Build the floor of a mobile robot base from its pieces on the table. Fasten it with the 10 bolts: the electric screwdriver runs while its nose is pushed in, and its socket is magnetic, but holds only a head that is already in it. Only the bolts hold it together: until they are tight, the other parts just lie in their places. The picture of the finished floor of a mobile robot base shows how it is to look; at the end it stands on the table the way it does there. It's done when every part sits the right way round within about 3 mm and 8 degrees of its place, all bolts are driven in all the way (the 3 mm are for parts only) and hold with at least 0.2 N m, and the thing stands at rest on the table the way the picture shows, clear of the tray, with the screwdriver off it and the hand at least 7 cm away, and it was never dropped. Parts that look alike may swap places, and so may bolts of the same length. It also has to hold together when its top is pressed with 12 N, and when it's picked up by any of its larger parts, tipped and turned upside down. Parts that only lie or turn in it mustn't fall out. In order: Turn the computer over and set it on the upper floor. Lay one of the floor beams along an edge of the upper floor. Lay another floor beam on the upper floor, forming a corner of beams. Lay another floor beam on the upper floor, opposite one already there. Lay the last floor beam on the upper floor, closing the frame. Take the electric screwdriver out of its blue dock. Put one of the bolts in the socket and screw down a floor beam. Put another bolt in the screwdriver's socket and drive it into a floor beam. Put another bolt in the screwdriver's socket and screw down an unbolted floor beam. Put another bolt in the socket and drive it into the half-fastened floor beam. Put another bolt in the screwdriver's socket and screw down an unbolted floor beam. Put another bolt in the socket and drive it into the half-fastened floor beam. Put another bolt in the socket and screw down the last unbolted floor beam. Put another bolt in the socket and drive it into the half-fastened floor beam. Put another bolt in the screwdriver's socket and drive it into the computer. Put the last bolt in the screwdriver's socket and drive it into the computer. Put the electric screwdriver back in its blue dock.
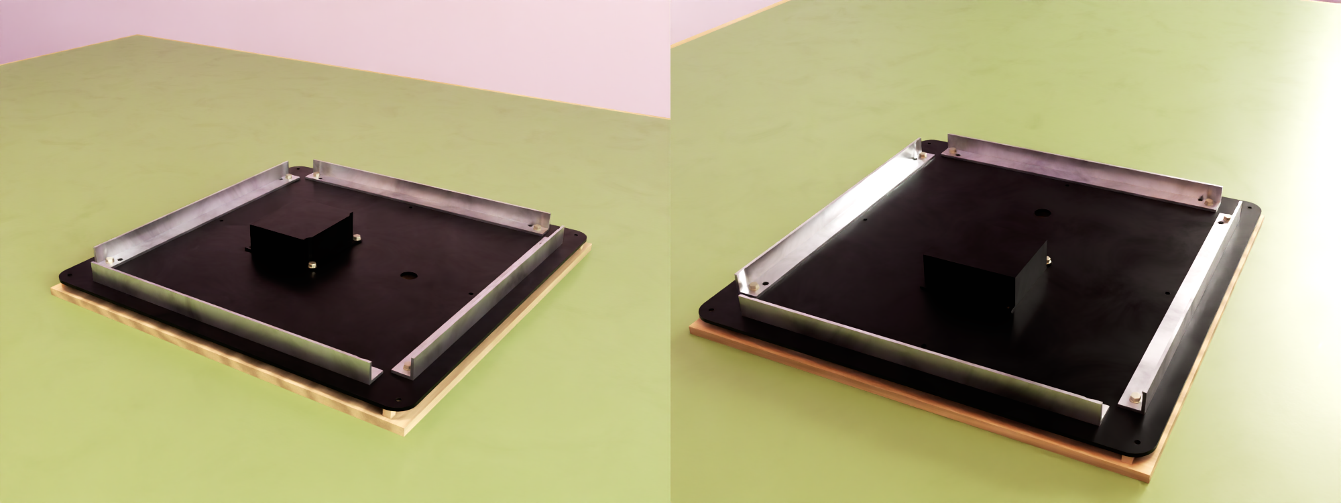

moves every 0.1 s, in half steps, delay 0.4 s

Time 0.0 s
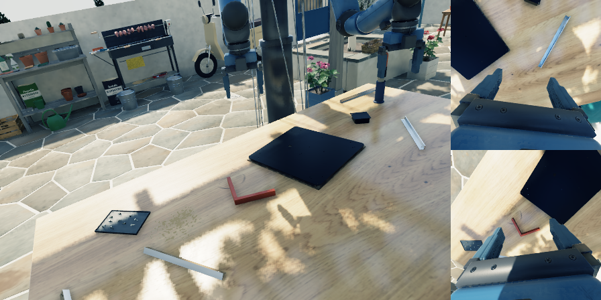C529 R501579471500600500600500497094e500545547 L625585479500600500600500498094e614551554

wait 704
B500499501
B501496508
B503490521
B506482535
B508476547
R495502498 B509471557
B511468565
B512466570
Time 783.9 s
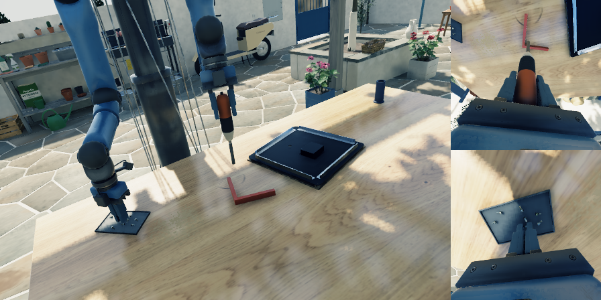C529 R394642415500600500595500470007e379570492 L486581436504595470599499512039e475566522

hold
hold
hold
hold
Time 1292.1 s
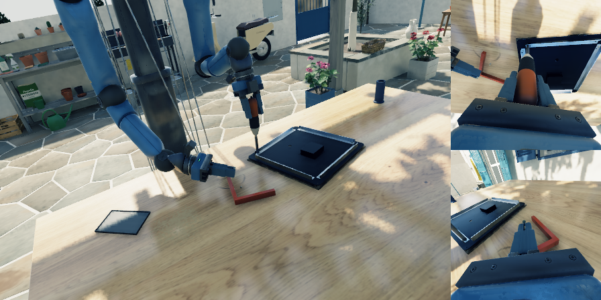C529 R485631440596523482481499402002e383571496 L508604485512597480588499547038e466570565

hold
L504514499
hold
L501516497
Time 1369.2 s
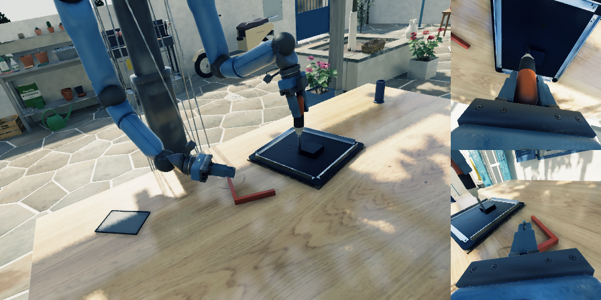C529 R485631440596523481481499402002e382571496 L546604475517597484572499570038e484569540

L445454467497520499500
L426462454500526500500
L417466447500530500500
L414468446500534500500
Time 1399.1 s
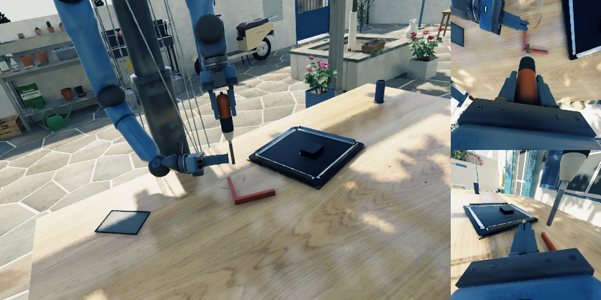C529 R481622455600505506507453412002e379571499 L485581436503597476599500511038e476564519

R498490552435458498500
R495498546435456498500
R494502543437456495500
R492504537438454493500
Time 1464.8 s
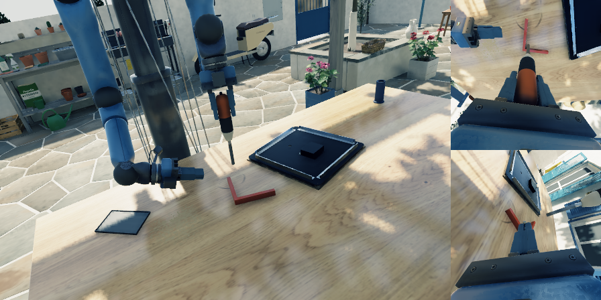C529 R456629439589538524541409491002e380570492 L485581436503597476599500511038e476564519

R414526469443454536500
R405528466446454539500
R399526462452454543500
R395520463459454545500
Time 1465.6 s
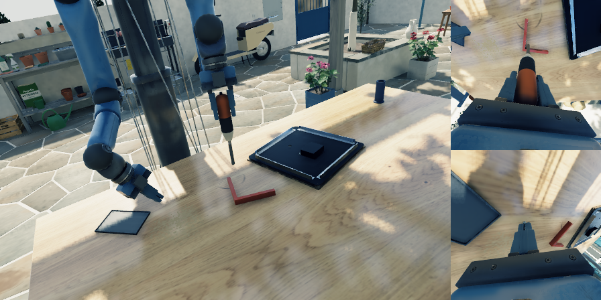C529 R420640427542589516546464581002e379571494 L485581436503597476599500511038e476564519

R450512484490482525500
R476520492494490513500
R492524496
R500522500
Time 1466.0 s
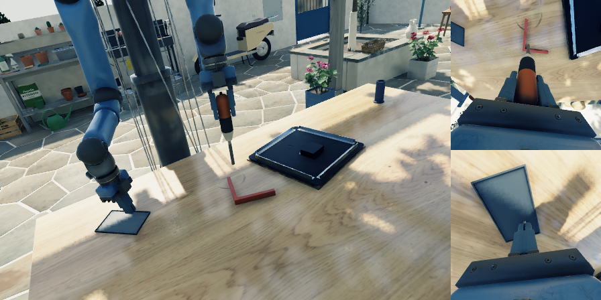C529 R396642419505600503526496596002e378571495 L485581436503597476599500511038e476564519

R500516500500500500507
R500508500
hold
hold
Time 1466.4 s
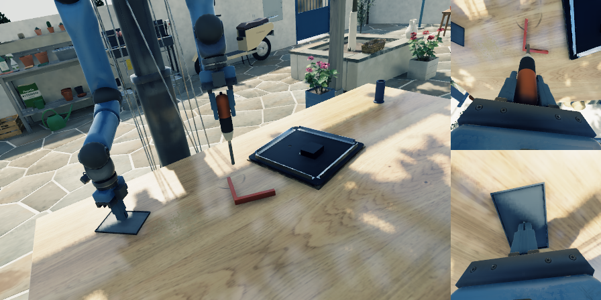C529 R393646418500600500522500598002e379571495 L485581436503597476599500511038e476564519

R501500502
hold
hold
hold
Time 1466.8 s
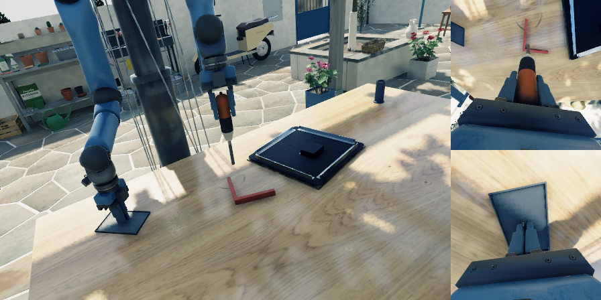C529 R393648418500600500522500598008e379571494 L485581436503597476599500511038e476564519

hold
hold
hold
hold
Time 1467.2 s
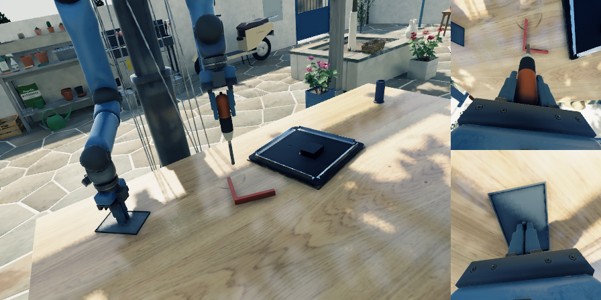C529 R393648418500600500522500598008e379571494 L485581436503597476599500511038e476564519

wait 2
R500496500
R500492500
R502486499
R501476502
R501474502
R503482501
R503490501
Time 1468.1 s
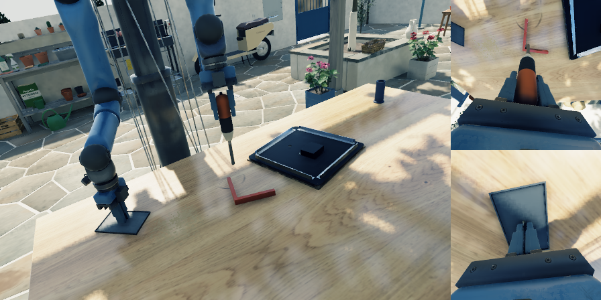C529 R393647418500600500522500598008e379571494 L485581436503597476599500511038e476564519

hold
hold
hold
hold
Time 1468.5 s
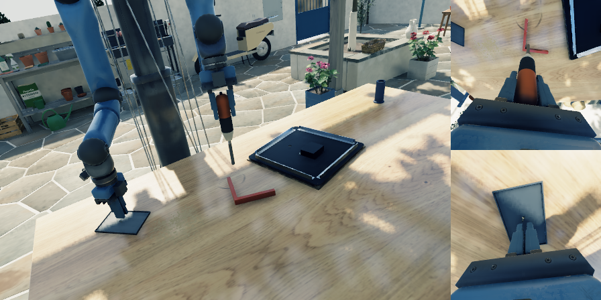C529 R393642418500600500522500598008e378571496 L485581436503597476599500511038e476564519

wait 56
R500498500500502500500
R499498498500510500500
R501498496500522500500
R498500494500538500500
R497500492500544500500
R498500494500536500500
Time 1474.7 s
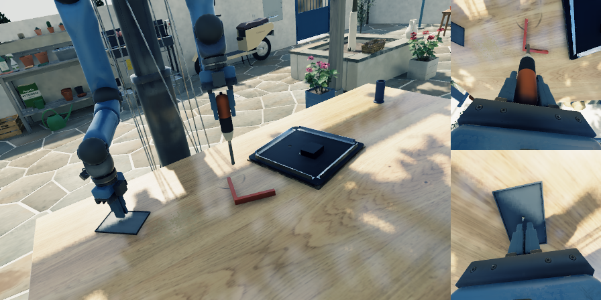C529 R393642418500600500524500597008e379571495 L485581436503597476599500511038e476564519

R499498496500522500500
R499498498500510500500
hold
hold
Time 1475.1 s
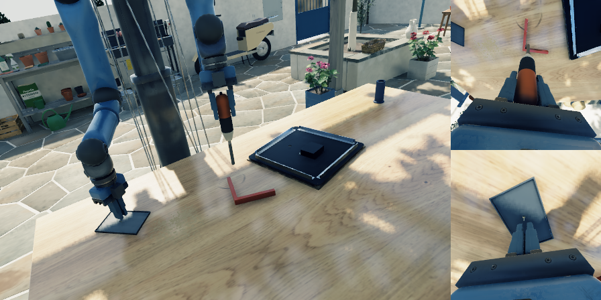C529 R393642416500600500549500587008e379571494 L485581436503597476599500511038e476564519

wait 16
R498506501500502500500
R496514501500504500500
R496520501500506500500
R497522499
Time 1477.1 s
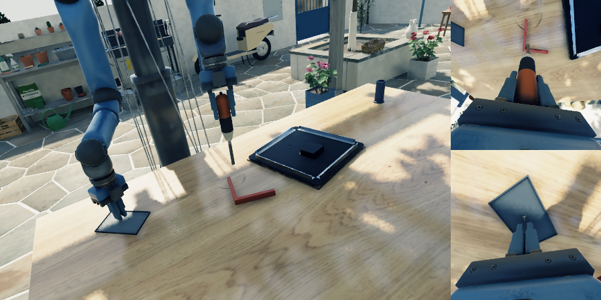C529 R393642416500600500555500583008e379571493 L485581436503597476599500511038e476564519

R497520499500502500500
R498516501
R499512503
R501504502
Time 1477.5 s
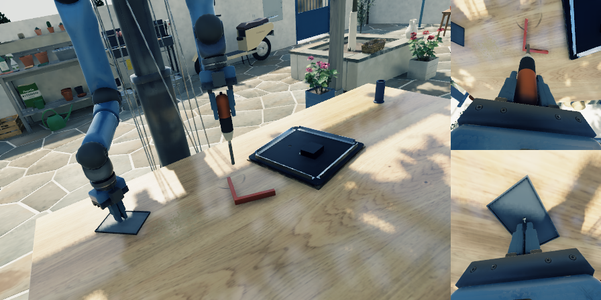C529 R392646416499600501558500582008e379570493 L485581436503597476599500511038e476564519

R501500502
hold
R501500502500500500497
hold
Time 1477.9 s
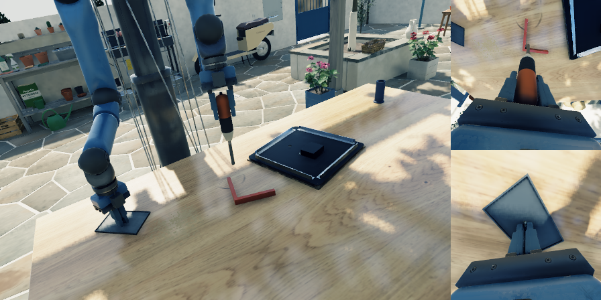C529 R392649416499600501558500581008e379570492 L485581436503597476599500511038e476564519

hold
R498500501500500500507
R498500501500500500497
hold
hold
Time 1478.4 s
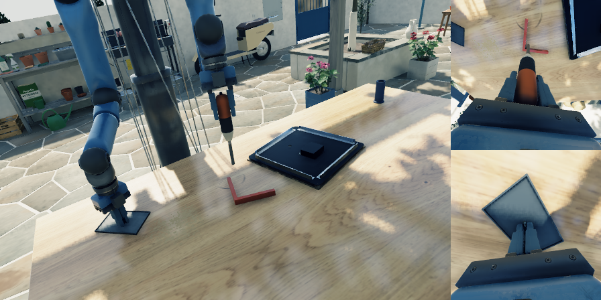C529 R392649416499600500558500581002e379570492 L485581436503597476599500511038e476564519

R500500500500500500497
hold
hold
hold
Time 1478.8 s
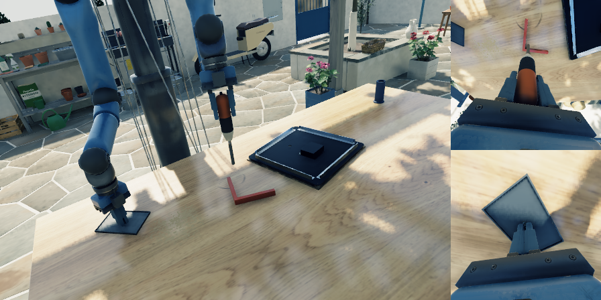C529 R392649416499600500558500581004e379570492 L485581436503597476599500511038e476564519

hold
R500500500500500500507
hold
hold
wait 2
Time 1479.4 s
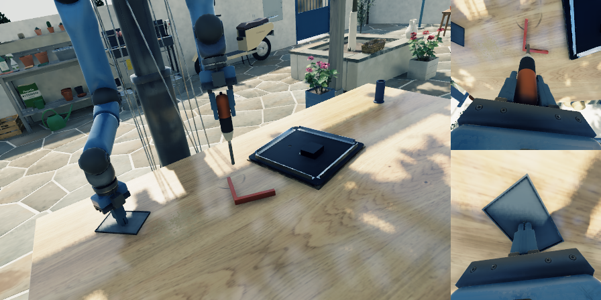C529 R392649416499600500558500581002e379570492 L485581436503597476599500511038e476564519

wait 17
R500498500
R501488502
R503478503499502498500
R529472509503514484500
R557470518507526468500
R583476523511538454500
R601484525516546445500
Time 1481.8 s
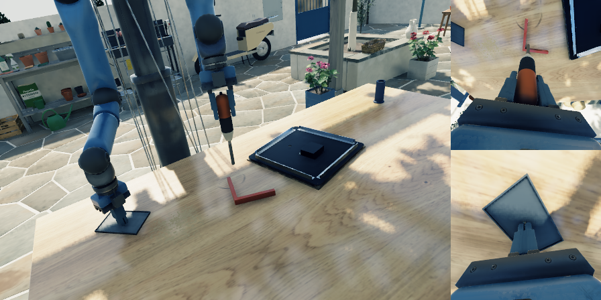C529 R393647416500600500558500581002e379571493 L485581436503597476599500511038e476564519

R607486525522550443500
R605486526529552445500
R599486528537552448500
R595486527542552453500
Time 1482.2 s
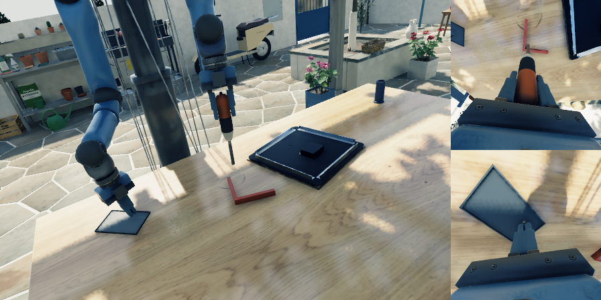C529 R407642420526596503573478565002e378571496 L485581436503597476599500511038e476564519

R591486527548550457500
R586484526552550460500
R583484523555548463500
R580486522558546466500
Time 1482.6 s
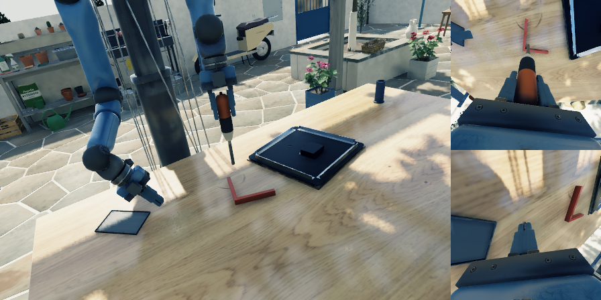C529 R430639426563577506574438524002e378571498 L485581436503597476599500511038e476564519

R577488519561544469500
R576488517564542471500
R574488518565542474500
R573490520566540476500
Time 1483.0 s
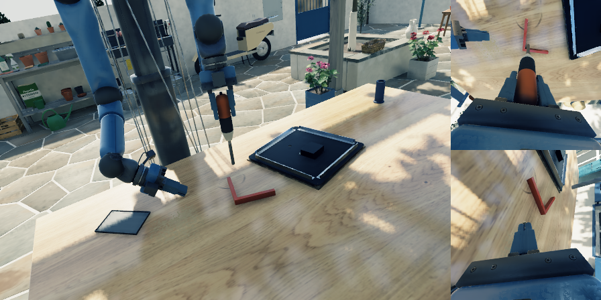C529 R449636431584554505553420470002e378571498 L485581436503597476599500511038e476564519

R573490518567538478500
R569492515569538479500
R562494514564534483500
R553496513555528487500
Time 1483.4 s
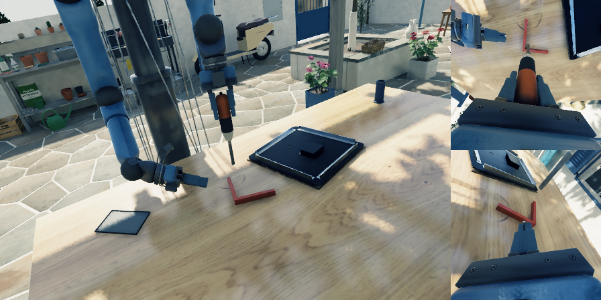C529 R466633435594535497520440423002e380571497 L485581436503597476599500511038e476564519

R538498510539520490500
R522498507525512493500
R510498505511506496500
hold
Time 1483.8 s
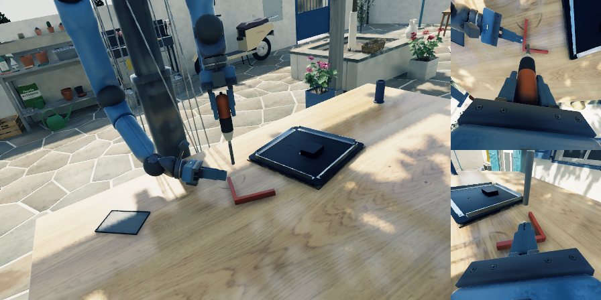C529 R481631438596525486490483402002e382571496 L485581436503597476599500511038e476564519

hold
hold
hold
hold
